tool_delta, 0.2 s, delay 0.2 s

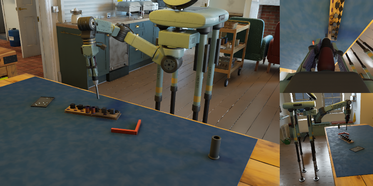R -227 434 1370, 12 99 -3, 20 1 98, 30. Base. Camera 707, 1 37 93, 100 -2 0

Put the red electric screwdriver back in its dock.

R409468509500502500471 B500500500
